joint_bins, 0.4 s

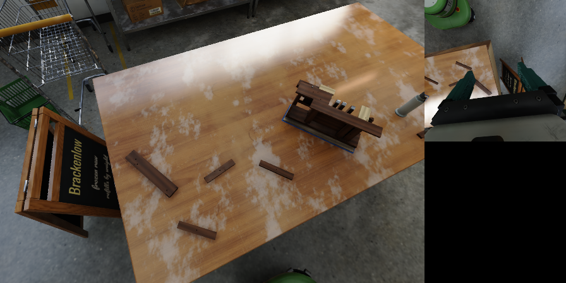R joints -125 96 93 94 -95 -87 32, 444 475 416, 0 2 -100, 1 100 2, 94. Torso joints 576. Base. Head -24 62. Camera 501 169 718, 43 -19 -88, -41 -91 0

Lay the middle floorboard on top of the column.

150 115 144 129 168 147 159 255 128 128 128 128 128 128
